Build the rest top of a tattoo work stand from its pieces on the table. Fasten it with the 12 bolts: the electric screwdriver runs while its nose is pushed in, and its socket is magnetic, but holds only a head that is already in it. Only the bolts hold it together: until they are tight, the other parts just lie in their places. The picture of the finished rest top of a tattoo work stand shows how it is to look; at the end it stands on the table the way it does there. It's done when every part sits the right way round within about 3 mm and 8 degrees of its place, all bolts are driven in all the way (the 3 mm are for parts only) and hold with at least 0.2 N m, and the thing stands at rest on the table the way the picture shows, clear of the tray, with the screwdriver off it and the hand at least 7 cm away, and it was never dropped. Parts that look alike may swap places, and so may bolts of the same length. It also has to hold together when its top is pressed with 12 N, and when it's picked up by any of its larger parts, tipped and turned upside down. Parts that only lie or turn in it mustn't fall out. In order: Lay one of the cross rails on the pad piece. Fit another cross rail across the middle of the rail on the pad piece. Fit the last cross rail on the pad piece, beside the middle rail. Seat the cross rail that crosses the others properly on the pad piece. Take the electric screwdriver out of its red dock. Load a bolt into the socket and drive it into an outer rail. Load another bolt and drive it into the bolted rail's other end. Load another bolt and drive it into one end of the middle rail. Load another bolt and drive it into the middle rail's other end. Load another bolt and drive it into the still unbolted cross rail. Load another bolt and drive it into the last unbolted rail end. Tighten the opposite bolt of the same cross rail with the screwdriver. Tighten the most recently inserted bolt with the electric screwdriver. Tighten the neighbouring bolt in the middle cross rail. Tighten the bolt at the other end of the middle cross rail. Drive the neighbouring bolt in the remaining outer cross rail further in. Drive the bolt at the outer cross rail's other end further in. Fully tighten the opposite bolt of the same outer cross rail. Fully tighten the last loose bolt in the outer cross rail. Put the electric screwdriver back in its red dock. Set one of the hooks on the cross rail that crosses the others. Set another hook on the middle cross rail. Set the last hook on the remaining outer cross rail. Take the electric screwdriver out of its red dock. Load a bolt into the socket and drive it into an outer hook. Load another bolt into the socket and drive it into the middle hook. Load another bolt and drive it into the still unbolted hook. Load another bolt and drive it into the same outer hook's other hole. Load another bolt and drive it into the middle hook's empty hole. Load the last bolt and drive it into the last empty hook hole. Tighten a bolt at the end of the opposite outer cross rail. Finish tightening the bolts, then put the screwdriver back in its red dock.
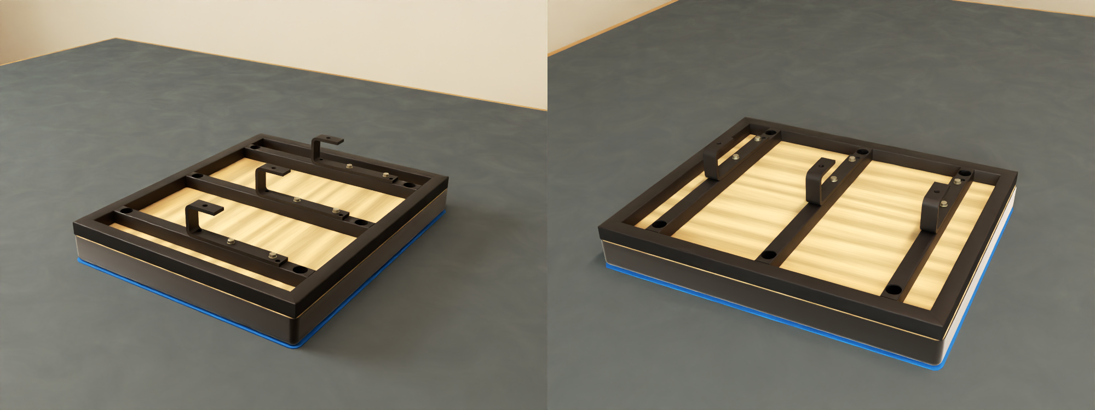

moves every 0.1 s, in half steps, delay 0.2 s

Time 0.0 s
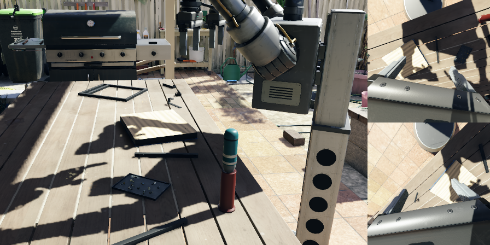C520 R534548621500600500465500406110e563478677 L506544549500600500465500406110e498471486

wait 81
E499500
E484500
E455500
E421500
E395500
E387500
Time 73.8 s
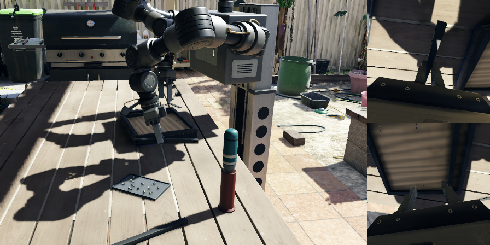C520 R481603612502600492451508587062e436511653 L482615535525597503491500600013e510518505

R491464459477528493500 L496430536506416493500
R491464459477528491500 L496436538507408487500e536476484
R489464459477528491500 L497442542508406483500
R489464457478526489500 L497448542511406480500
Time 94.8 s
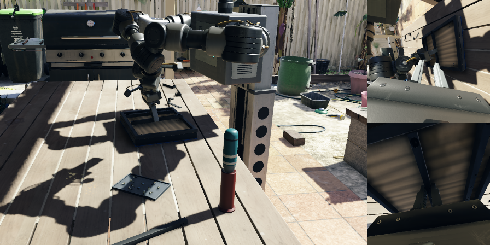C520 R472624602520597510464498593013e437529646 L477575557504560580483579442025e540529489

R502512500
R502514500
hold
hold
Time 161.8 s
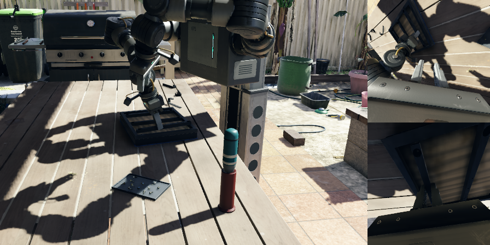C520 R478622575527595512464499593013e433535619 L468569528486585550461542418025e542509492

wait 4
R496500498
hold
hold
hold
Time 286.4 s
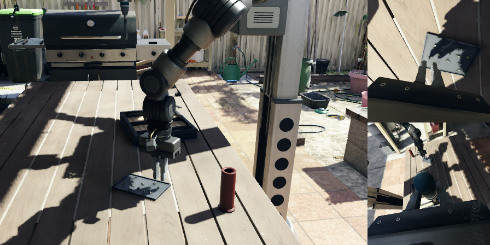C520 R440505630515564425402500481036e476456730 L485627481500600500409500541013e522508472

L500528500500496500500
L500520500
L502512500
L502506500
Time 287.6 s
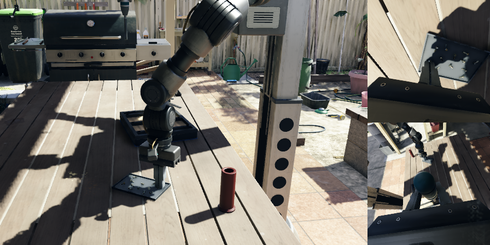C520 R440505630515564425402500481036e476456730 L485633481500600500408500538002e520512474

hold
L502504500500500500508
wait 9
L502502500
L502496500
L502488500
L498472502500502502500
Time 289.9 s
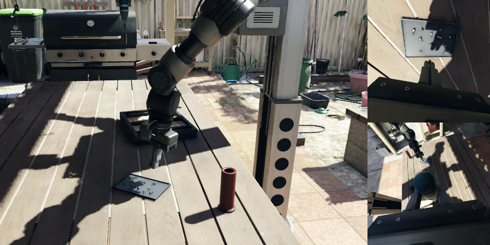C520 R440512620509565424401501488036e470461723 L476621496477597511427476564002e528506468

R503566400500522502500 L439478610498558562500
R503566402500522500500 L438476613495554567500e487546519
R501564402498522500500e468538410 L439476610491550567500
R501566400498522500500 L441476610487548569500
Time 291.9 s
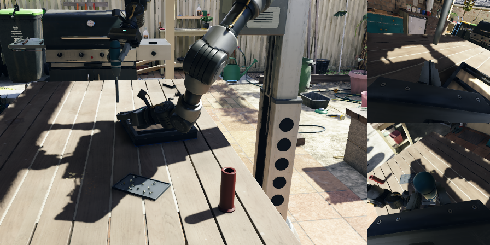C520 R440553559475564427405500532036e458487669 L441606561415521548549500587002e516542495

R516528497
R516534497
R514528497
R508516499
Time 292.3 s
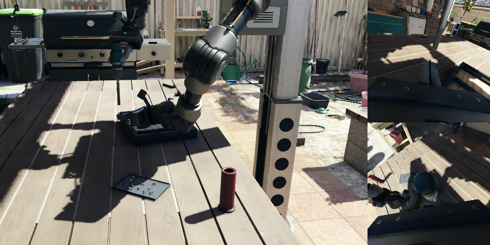C520 R442557558475564427405500532036e458491668 L441606561415521548549500587002e516542495

R504506500
hold
hold
hold
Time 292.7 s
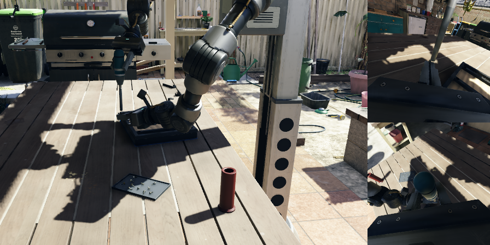C520 R443561558475564427405500532036e459493667 L441606561415521548549500587002e516542495

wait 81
R498500502
R492502503
R488506505
R486506505
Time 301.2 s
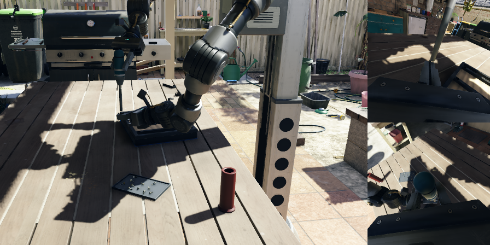C520 R443561558475564427405500532036e459493667 L441606561415521548549500587002e516542495

R490506505
R494506502
R500506502
R502506500
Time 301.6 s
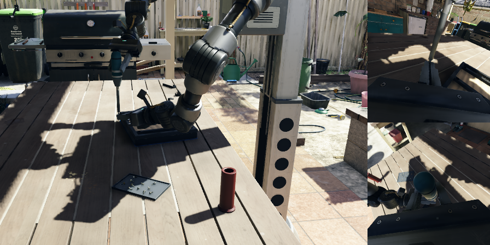C520 R441563559475564427405500532036e459494668 L441606561415521548549500587002e516542495

R502504500 L500498500500500502500
R502506502 L500496502502500504500
R502508502 L500496502505500508500
L500494502507500510500
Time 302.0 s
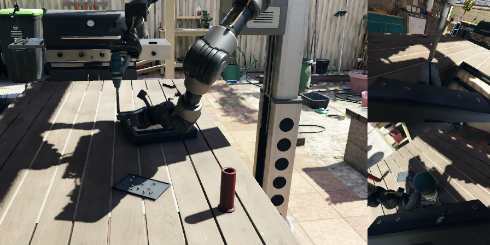C520 R441564559475564427405500532036e459495668 L441607561415521548549500587002e516543495

R500508500 L498494500507500514500
R500510500 L498494500509500515500
L500496502509500515500
R502508502 L500494502509500515500
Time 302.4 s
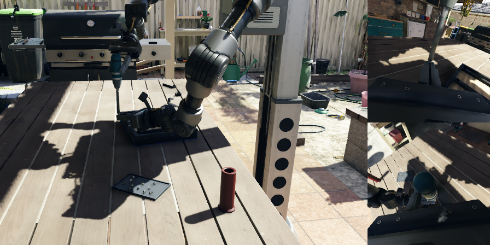C520 R441565559475564427405500532036e459496668 L441607561414513549549500587002e518547498

L500494502507498514500
L500494502505498510500
R500502500 L500494502504500506508
R500498500 L500496500502500504500
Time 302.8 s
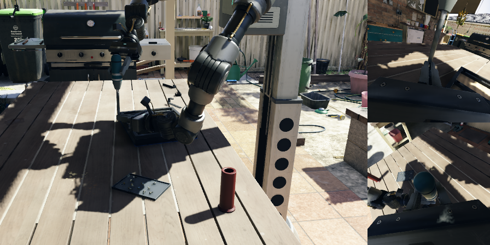C520 R441565559475564427405500532036e459496668 L441607561413504549549500587003e520552502

R500498500 L500496500
R502498500500502500500
hold
hold
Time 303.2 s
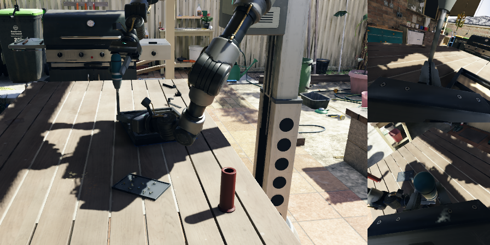C520 R441565559475564427405500532036e459495668 L441606561413502549549500587002e520552503

hold
L500498500500500500508
hold
hold
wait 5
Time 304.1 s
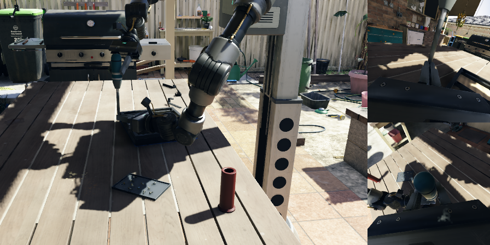C520 R441564559474564427406500533036e459495668 L441606561413503549549500587002e520552503

hold
hold
R500498502
R500494500
R500492500
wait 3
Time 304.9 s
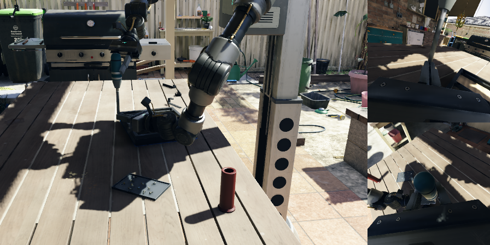C520 R441564559475564427406500533036e459495668 L441606561413502549549500587002e520552503

R502496502 L502500500500500500500
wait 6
R502500502 L500502502500500500514
L500502502500500500512
hold
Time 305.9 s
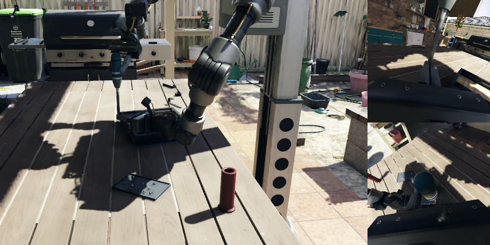C520 R441564559475564427406500533036e459495668 L441606561413502549549500587002e520552503

hold
R500496500 L502498500
L506498498
L514498493
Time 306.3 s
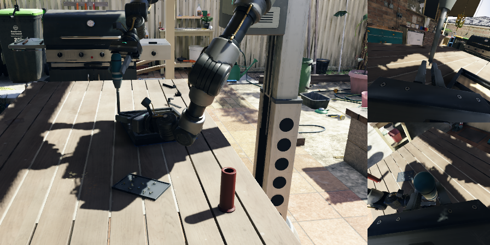C520 R441564559475564428406500533036e459495668 L441606561413502549549500587014e520553503

R502494502 L523500484504500496500
R506490502500498500500 L530502476507500489500
R519486509500496500500 L533506462514498475500
R537488516502492500500 L533510452523494460500
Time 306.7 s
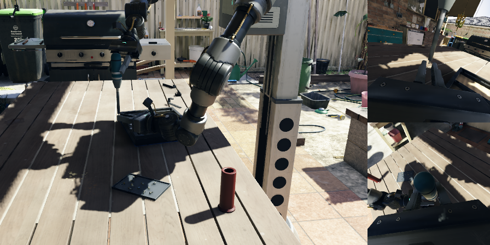C520 R441564559475564427405500533036e459494668 L444606559413503549549498587014e523551499

R564492526502486500500 L526514440532490444500e511438429
R587496534502478500500 L522516434539486431500
R603502539502474500500 L519518429541480427500
R611504543502472500500 L521520428543474427500
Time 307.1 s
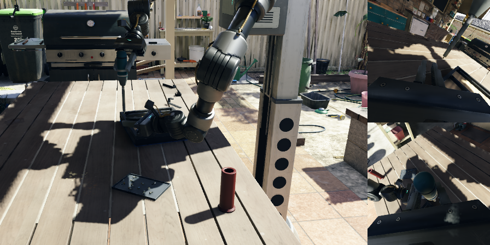C520 R450562562480565427403500526036e458493673 L449609549414521546539469587014e525541486

R617504542500472498500 L523520430541468427500e512426447
R615504542500472498500 L523518430537464427503
R617506544500472498500 L523518428535460429500
R617506544498472500500e501512520 L523518428531454432500
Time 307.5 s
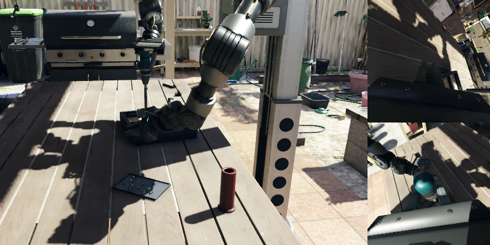C520 R471563570494566425400500508036e458493679 L454613535423549541499435576014e528526475

R617508544498472500500 L523518426529448432497
R611508543498472498500 L523516426526444434500
R593518538498476498500 L525518426522440434500
R572526529498482498500 L525514428518438439500
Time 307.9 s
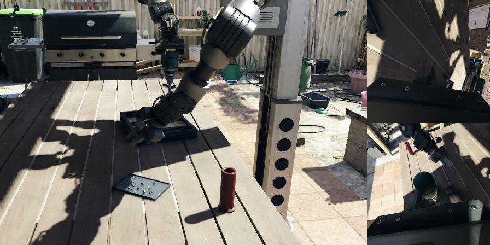C520 R491564578506565424400499492036e458495682 L457616523437570533453431556017e530518471

R543544519498488500500 L523514426512434441500e474470502
R523554510 L525514424508430443500
R508556503e512550505 L525514426502428446500
R502546502 L525514428498426448503
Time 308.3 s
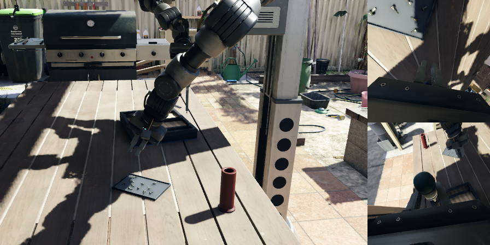C520 R506571584516564425402499478036e460508686 L463619506462590520410459513014e527511470

R502532500 L523514432495428454500
R500520502 L522514436491434459500
L519514451490448469497
L512516469493462478500
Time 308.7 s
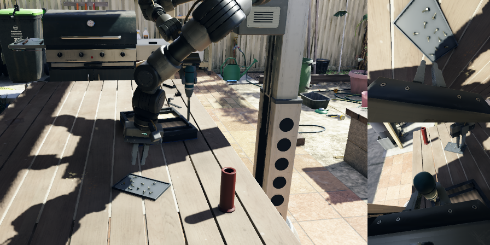C520 R507580584517564425403500478036e461514686 L468622492487599507407490466017e519511474

R500498500 L507516483495480488500
L504512494498492494500
L500508498498498498500
L500504500
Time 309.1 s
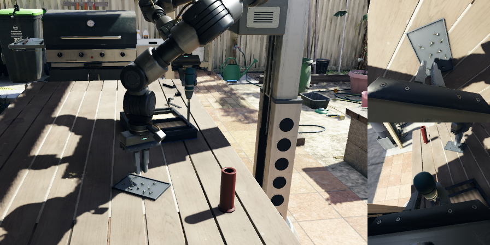C520 R507580584517564425402500478036e462514686 L471625486500600501416500446014e515513478

hold
L500498502500500500503
hold
L500500500
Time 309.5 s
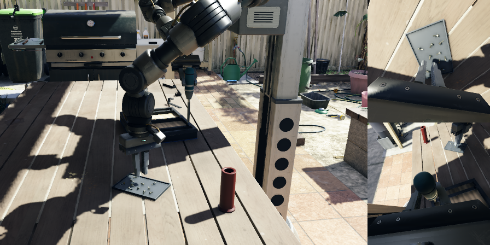C520 R507580584517564425402500478036e462514686 L471625486500600500417500445014e515514478

L500500500500500500497
hold
hold
hold
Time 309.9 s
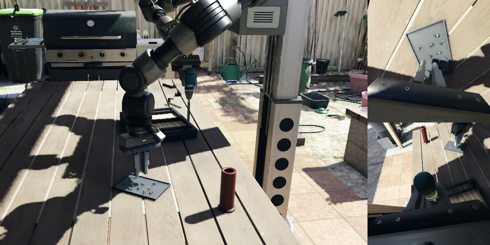C520 R507580584517564425402500478036e462514686 L471625486500600500417501445016e515514478

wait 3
L500500500500500500503
hold
hold
L502498500500500500497
hold
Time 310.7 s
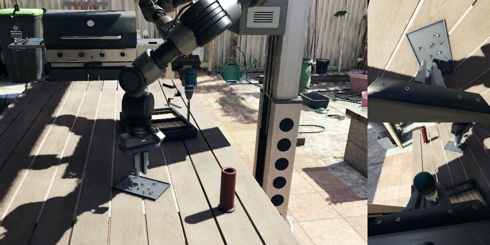C520 R507580584517564425402500478036e462514686 L470625486500600500417501445017e514514478

hold
hold
hold
hold
hold
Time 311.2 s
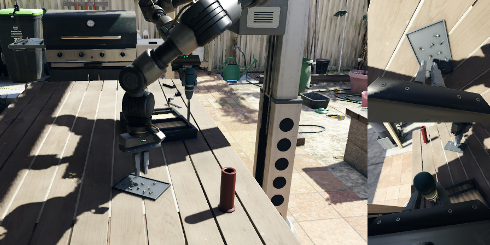C520 R507580584517564425402500478036e462514686 L471625486500600500417501445014e515514478

L500500500500500500503
hold
hold
L500500502500500500497
hold
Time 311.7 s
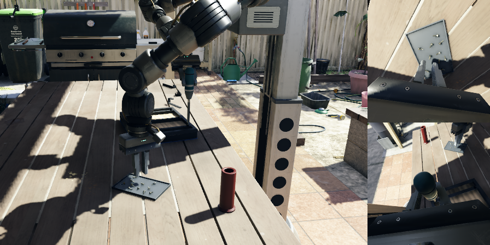C520 R507580584517564425402500478036e462514686 L471625486501600500417501445017e515514478

hold
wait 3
L500498500500500500503
hold
hold
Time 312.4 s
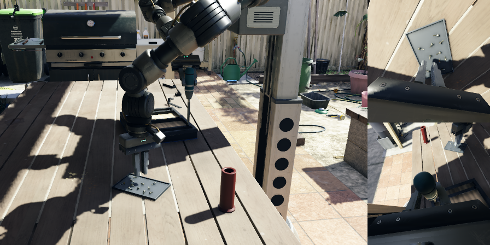C520 R507580584517564425402500478036e462514686 L471625486501600500417501445014e514514478

L502500500500500500497
hold
hold
hold
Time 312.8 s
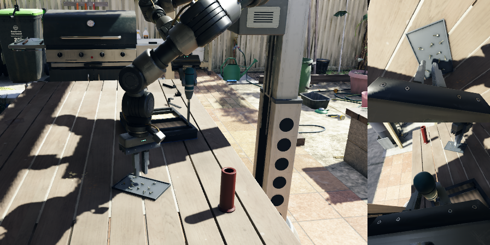C520 R507580584517564425402500478036e462514686 L471625486501600500417501445016e515514478

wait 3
L500500500500500500503
hold
hold
L500498502500500500497
hold
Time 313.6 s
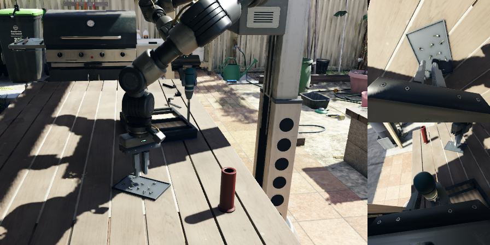C520 R507580584517564425402500478036e462514686 L471626486501600500417501445017e515514478

hold
hold
hold
hold
L500500500
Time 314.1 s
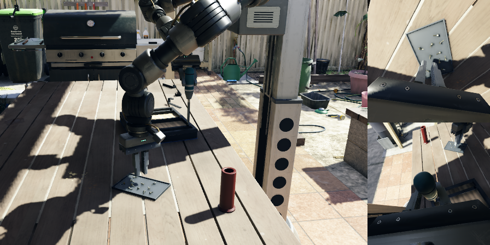C520 R507580584517564425402500478036e462514686 L471625486501600500417501445014e515514478

L500500500500500500503
hold
L502502500
R498504500 L502508500498500500497
R498508500 L502516500
R498512498 L500526500
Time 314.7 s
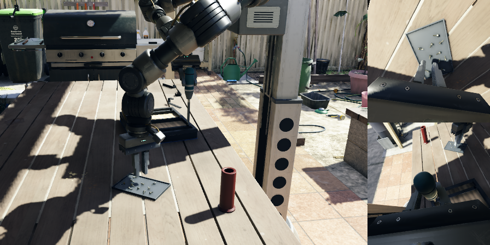C520 R507580584517564425402500478036e462514686 L471626486501600500417501445017e514514478

R498512498500500498500 L500530498500502502500
R500510498 L500526498
R500508500 L502520500
R502506502 L500512502
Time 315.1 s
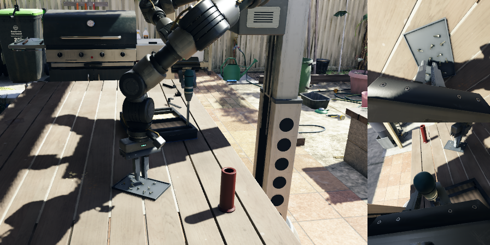C520 R507583583517564425402500478036e462516686 L471630486500600500416500445014e514517480

R500506502 L500508502500500500503
hold
hold
L500502500
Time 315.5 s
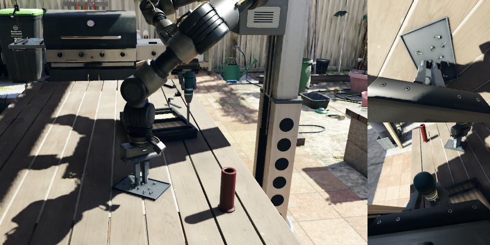C520 R507584583517564425402500478036e463517686 L471633486500600500416500446014e513519481

L500502500500500500497
hold
L500502500500500500497
hold
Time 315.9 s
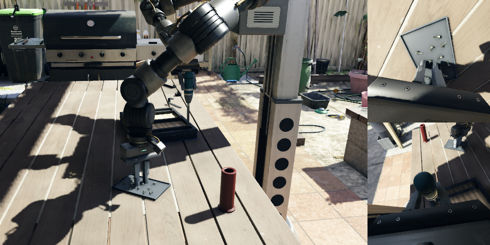C520 R506584583517564425402500478036e463517687 L471633486500600500416500446013e513519481

L500502498500500500497
hold
L500504500500500500497
L500502500
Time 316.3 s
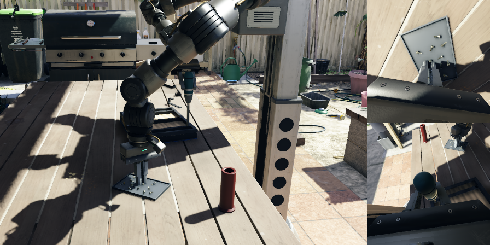C520 R506584583517564425402500478036e463517687 L471633486500600500416500446006e513519481

hold
hold
hold
hold
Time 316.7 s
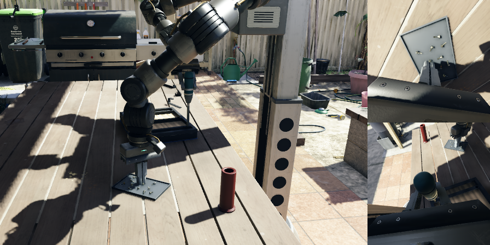C520 R507584583517564425402500478036e463517687 L471633486500600500416500446001e513519481

hold
hold
hold
hold
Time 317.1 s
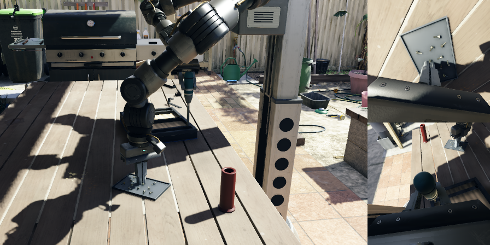C520 R507584583517564425402500478036e463517687 L471633486500600500416500446001e513519481

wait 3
R500498500
R500494500
R498494500
hold
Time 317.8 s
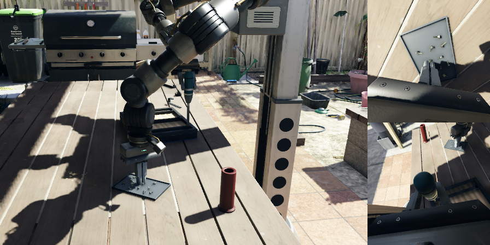C520 R507584584517564425402500478036e463517686 L471633486500600500416500446002e513519481

R498500500
R500502500
R500506500
R500506500
